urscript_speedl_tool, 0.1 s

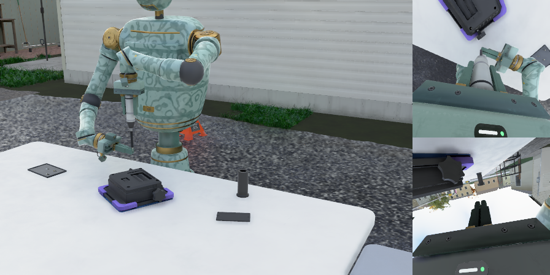R -313 622 1865, 92 19 -34, 34 0 94, 2. L -303 455 1858, 0 100 -1, -97 0 26, 34. Base. Camera 742, 0 29 96, 100 1 0

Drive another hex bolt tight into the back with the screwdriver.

speedl(in_tool([0.000, 0.000, 0.000, 0.00, 0.00, 0.00]), a=5) # right
rq_move(255) # right
speedl(in_tool([-0.006, 0.007, 0.016, 0.00, 0.00, 0.00]), a=5) # left
rq_move(255) # left
set_base([0.000, 0.000, 0.00])
